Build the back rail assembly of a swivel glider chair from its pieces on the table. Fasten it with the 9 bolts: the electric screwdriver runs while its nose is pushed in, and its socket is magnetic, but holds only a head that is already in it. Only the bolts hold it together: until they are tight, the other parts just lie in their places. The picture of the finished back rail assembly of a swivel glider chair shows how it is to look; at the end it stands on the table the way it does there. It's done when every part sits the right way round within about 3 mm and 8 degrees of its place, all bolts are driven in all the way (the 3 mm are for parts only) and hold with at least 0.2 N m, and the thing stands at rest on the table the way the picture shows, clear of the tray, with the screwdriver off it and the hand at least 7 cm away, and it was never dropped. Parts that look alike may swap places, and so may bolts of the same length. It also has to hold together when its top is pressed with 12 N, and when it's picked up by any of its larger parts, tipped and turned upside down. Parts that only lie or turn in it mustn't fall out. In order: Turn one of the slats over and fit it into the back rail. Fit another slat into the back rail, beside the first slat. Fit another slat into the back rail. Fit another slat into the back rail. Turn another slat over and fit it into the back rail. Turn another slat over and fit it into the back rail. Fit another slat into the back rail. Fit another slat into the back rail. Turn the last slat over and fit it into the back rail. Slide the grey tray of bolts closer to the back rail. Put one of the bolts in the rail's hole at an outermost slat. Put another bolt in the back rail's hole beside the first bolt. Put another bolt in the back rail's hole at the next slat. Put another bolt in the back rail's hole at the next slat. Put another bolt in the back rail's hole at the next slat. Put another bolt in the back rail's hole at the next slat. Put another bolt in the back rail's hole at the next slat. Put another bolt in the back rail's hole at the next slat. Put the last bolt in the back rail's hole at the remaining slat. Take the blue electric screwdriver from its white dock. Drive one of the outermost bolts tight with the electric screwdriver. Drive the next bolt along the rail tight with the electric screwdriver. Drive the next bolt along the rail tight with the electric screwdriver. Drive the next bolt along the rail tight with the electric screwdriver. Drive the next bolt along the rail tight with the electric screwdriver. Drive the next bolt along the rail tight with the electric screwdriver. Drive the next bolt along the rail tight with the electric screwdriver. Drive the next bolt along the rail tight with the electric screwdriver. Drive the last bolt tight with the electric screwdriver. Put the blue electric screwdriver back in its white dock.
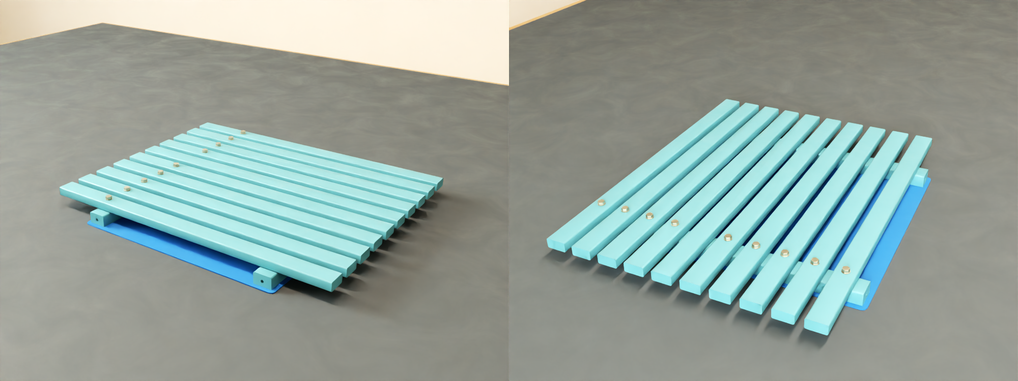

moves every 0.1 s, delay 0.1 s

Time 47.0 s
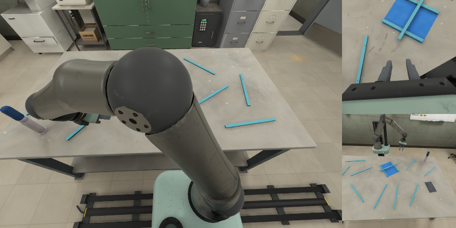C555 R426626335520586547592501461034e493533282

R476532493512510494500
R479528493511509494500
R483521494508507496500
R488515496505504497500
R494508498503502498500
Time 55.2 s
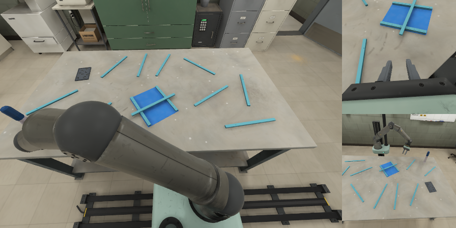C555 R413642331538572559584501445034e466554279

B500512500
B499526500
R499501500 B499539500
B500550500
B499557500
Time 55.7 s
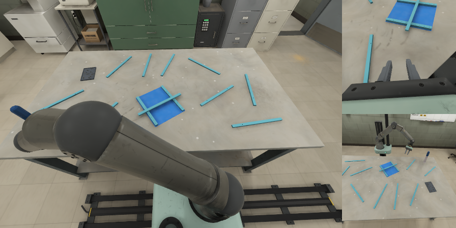C555 R413642331537572559584501445034e469553279

B498560500
B499559500
B500555500
B499547500
B499536500
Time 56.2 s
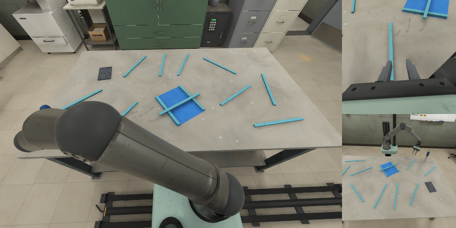C555 R413642331538572559584501445034e469553279

B500522500
B500509500
hold
hold
hold
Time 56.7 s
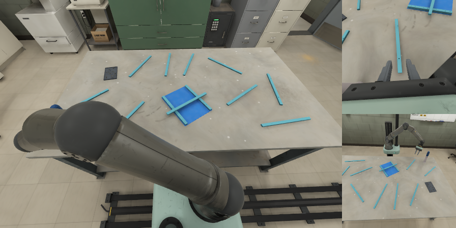C555 R413642331538572559584501445034e466554279

hold
hold
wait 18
R500503500
R500508501
R500516501
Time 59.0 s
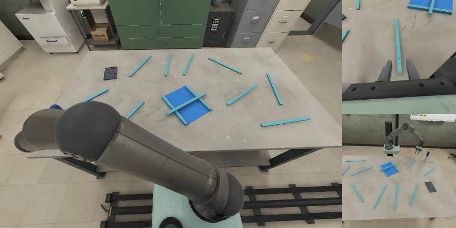C555 R413643331538572559584501445034e466554279

R500525501
R499532501
R499536501
R499536501
R500532501
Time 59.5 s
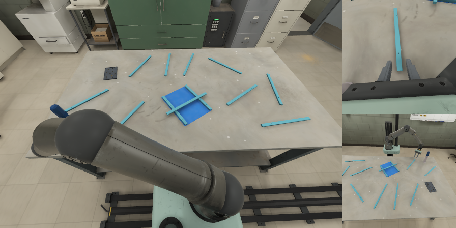C555 R413659332538572559584501445034e461561280

R500526501
R500518500
R500510500
R500505500
R500501500
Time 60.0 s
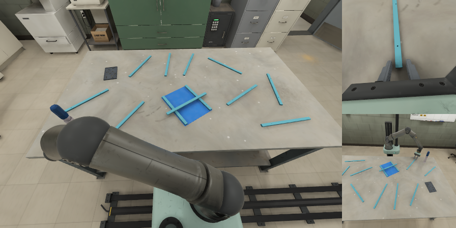C555 R413669332538572559584501445034e456568281

R500500500500500500466
hold
hold
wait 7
R500499500
R501492501
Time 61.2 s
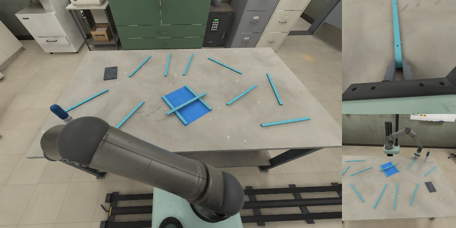C555 R413669332538572559584501445016e456568281

R501483503499501501500
R503473509496502503500
R506466515494503504500
R510462521491504506500
R511460524489505508500
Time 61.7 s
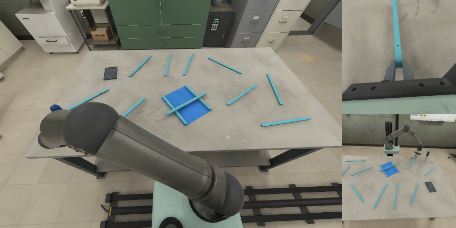C555 R415656337536578552582501443016e462560284

R511459527489506509500
R510460527489506509500
R511460527488505509500
R512459527488505510500
R512459526489505510500
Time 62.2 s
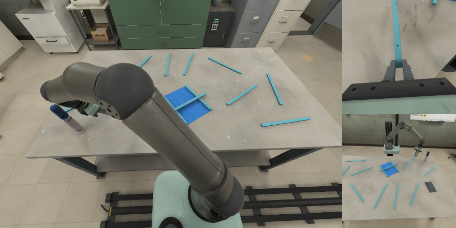C555 R421634351524592530575501434016e479547295

R512459526488505511500
R511459526488505512500e526494521
R510460526488506512500
R509462525488505513500
R509465524488505513500
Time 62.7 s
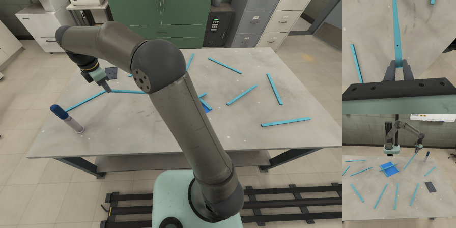C555 R427611366504600506568501427016e493542305

R510467523488505513500
R509470522489504514500
R509473521489504514500
R508475520489505514500
R507479520489504514500
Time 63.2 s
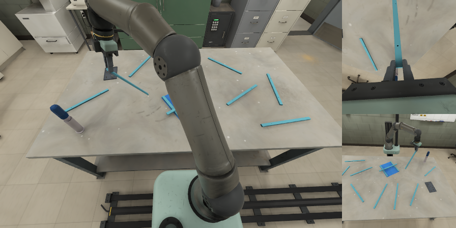C555 R432594378477596485561502421016e502546317

R508482519489504514500
R508487517489503515500
R507490516490503515500
R507493515490503515500
R506497514490503515500
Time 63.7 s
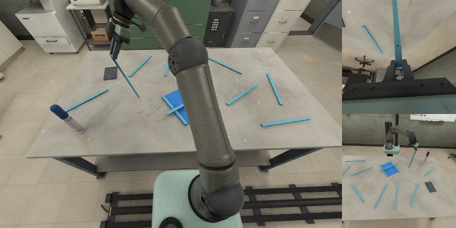C555 R436586387451581469555501417016e510553328

R505500512490503516500
R504504509490502516500
R504508508490502516500
R503511507490501515500
R502518505491501513500
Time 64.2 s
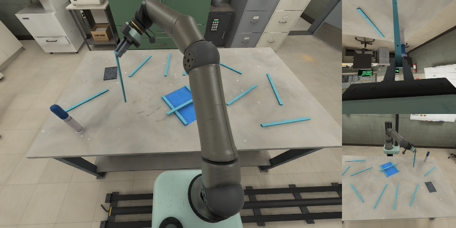C555 R439588393428556458551501414016e520558336

R501524503493501511500
R504529502
R508530504501500499500
R520528512505500492500
R534525521508500487500
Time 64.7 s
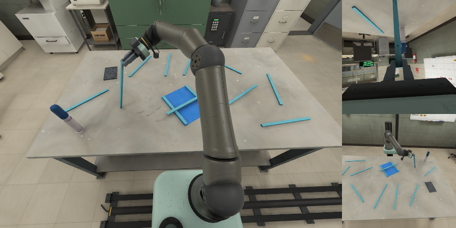C555 R442601396422545455550501414016e526564341

R538532524510500483500
R536536522510500481500
R534540520510500481500
R531543519510499482500
R527545517510499482500
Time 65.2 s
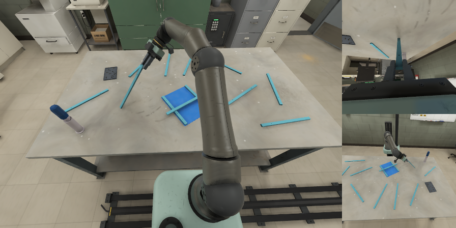C555 R463616409439571466550502414017e527566343

R525544518510500482500
R527542517511500482500
R523545516511500482500
R519547513510500483500
R517548511510500483500
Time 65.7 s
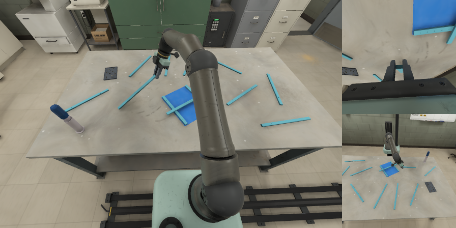C555 R477641417465592481551502414017e523569344

R514545509510500484500
R511542506509500485500
R509539504509500486500
R506535503508500488500
R504526502506500491500
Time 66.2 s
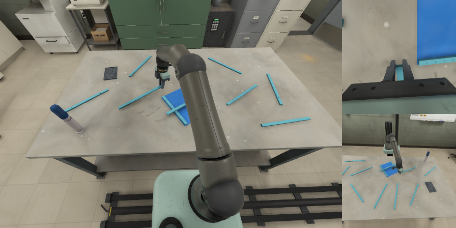C555 R483664421490599496552502414016e515571343

R502518501504500493500e492505500
R501508501
hold
R500500500
hold
hold
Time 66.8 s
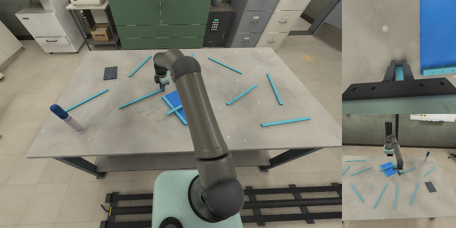C555 R484671421498600501552501414016e511573343

R500500500500500500518
hold
hold
hold
R499497500
R499490499
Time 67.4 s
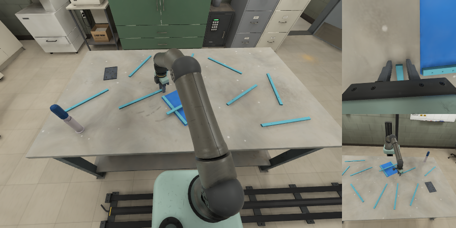C555 R484671421498600501552501414034e511573343

R494484496
R484482490
R477486487
R479492488
R486498492
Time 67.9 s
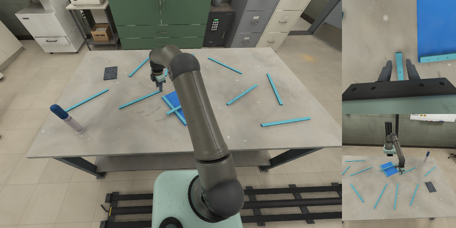C555 R478663418498600501552502414034e508568340

R494500496
R498500499
hold
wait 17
R500501500
R502507500
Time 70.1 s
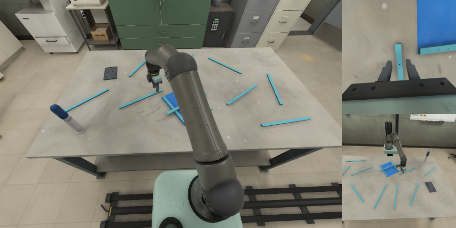C555 R474663416498600501552501414034e506568339

R503515501
R503518501
R501516500
R501509499
hold
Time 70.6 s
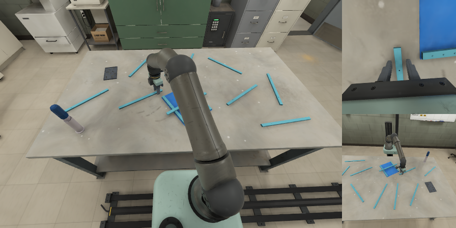C555 R475670416498600500551501414034e506571340

R500500500
R500500500500501500466
hold
R500500500
hold
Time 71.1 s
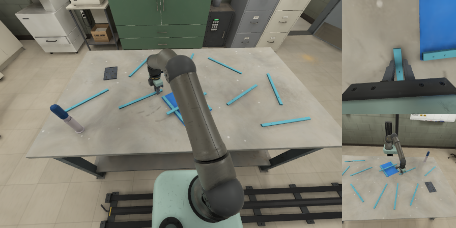C555 R475670416498600501551501414017e506571340

hold
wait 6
R501496500
R502488500
R506478500
R513468500500499500500
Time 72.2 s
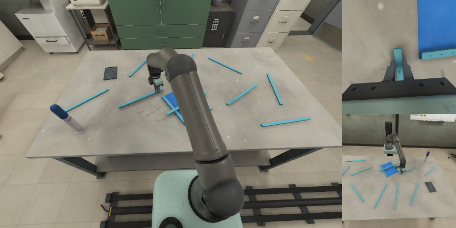C555 R476667416498600501551501414016e507569340

R526469499
R541478498500499500500
R550490498500498500500
R552496497500497499500
R552499497
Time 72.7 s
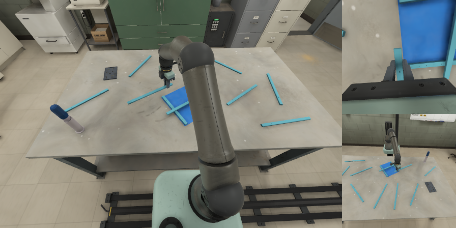C555 R496655415499600501553502415016e516559335

R552500499500498499500
R553500499500498500500
R553500497500498500500
R553500496500498499500
R552500498500497499500
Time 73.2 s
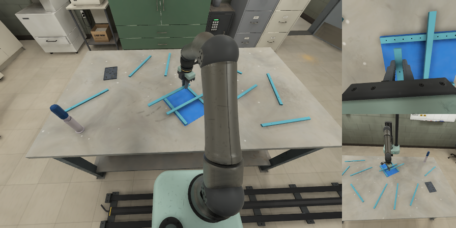C555 R525656413500600502557501418016e529553333

R547504499
R538512498500498500500
R525517498
R511517499
R502512500
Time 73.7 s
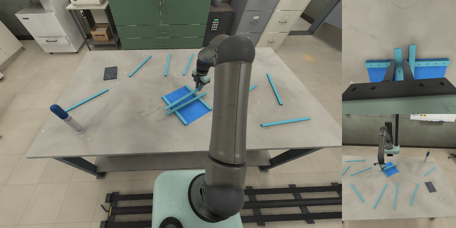C555 R545661412500600502560501420016e540554334

R500506500
hold
hold
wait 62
R499500500
R498501499
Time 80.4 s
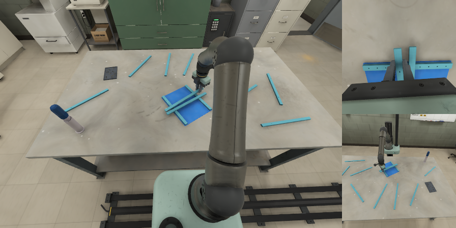C555 R545663412501600502560501420016e540555335

R498503500
R499505500
R500506500
R500506500
R500506500e504502502
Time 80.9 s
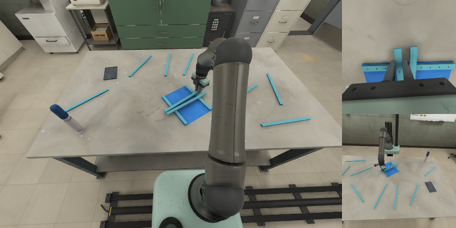C555 R544665412500600502560501420016e540556336

R500506500
R500504500
R500502500
hold
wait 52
R500501500501500499515
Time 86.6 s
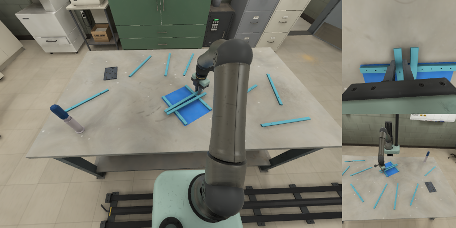C555 R544667412500600502560501420016e541557337

R500501500501500499505
hold
hold
R500500500498500498500
R500498500492500495500
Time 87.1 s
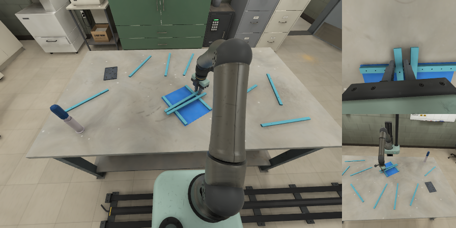C555 R544668412501600502560501420021e541557337

R500497500488500491500
R500496501486500490500
R500497500488500491500
R501499498494500495500
R502499496
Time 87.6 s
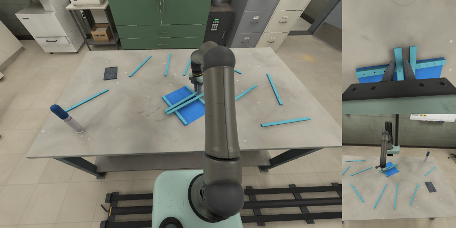C555 R544666412515597482558477422021e534566343

R503499495
R503500496
R502500496
R502500497
hold
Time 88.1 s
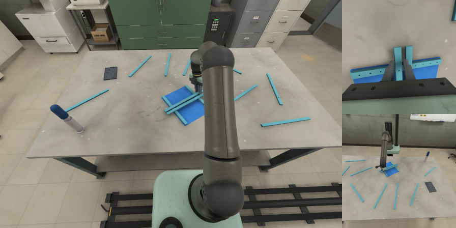C555 R546666410516597482558476422021e534564342

hold
hold
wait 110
R500497500
R500490501
R503482500
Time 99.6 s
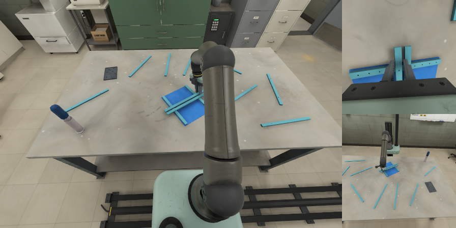C555 R546666410516597481558476422021e534564342

R510472495
R521470489501502500513
R533480481501504501500
R541493476502506502500
R544499474502506502500
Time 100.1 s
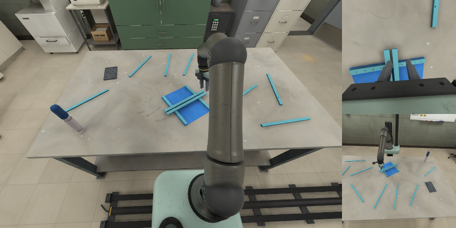C555 R555654405515597482556477420034e538555335

R544501474502506502500
R545502475503506502500
R547502475503506502500
R547502475503506502500
R545503476503506502500
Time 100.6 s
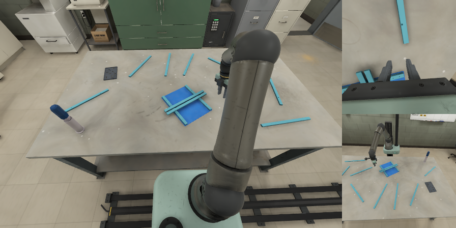C555 R580654391509599486547483413034e549547327

R545501475503506502500
R546501475502507502500
R546501475502507501500
R545501476503506501500
R545501476504506501500e526500486
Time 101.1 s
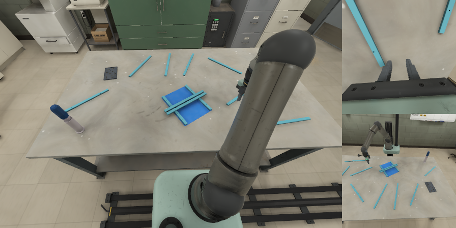C555 R605655377504599490536489407034e562545320

R545501476503506502500
R545501476503506502500
R546502476503506501500
R545503475503506501500
R543503475503506501500
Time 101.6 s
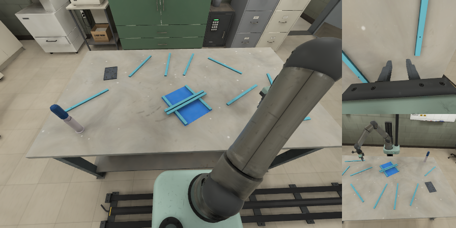C555 R630655364500600496526496403034e575546313

R540502476503506500500
R534501481502505500500
R524501487502503500500
R514501493
R505501496500501500500
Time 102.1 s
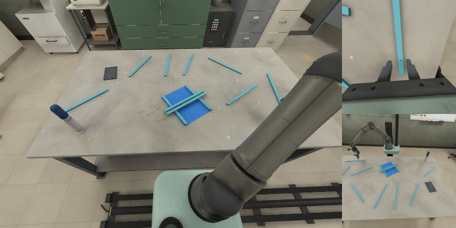C555 R650656353499600501516501401034e586550308

hold
hold
hold
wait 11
R500502500
R499509501
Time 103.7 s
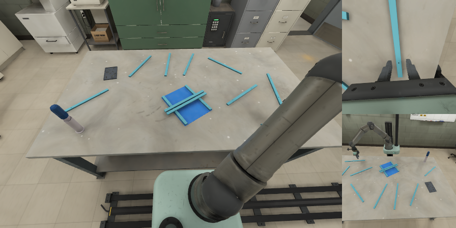C555 R651657352499600501516501401034e587550308

R498518501
R498526501
R499527501
R499522501
R500513500
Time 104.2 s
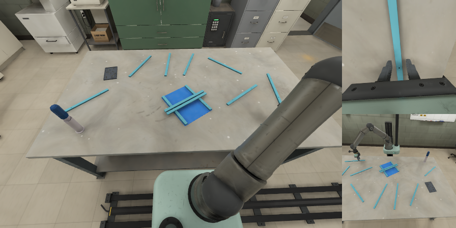C555 R650667352499600501516501401034e590554311

R500506500
hold
hold
R500500500500500500466
hold
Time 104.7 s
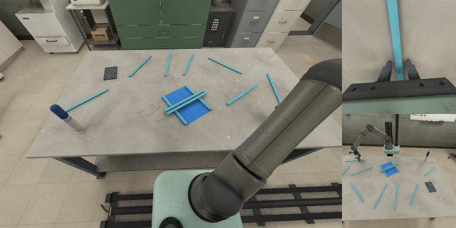C555 R650670353499600501516501401034e591556312

hold
hold
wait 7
R500498500
R499491500
R496482501500499500500
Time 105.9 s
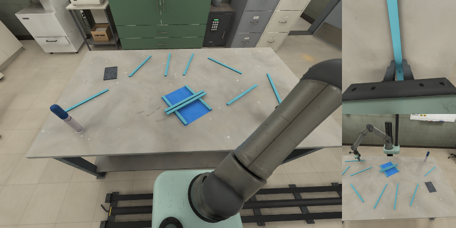C555 R650670352499600501515501401016e591556312

R490472504500496500500
R485468508500492500500
R480474510500486500500
R478485510500483500500
R478493511500482500500
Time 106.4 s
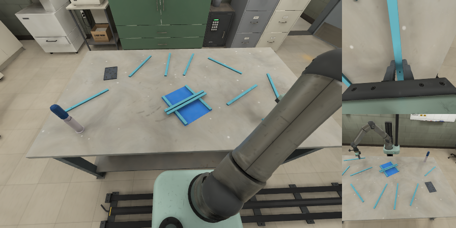C555 R643656356499600501531502405016e584548309

R479498511500481500500
R479500511500481501500
R480500511500482501500
R480500511500481500500
R480501510500481500500
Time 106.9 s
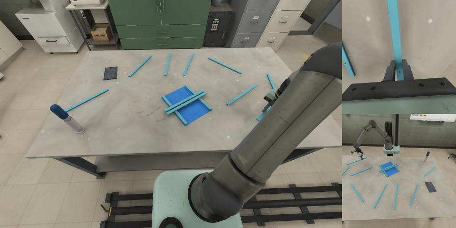C555 R631655362498600501562502422016e580545308

R479501510500482500500
R478501511500482500500
R478500511500481500500
R479500510500481500500
R479500510500482500500
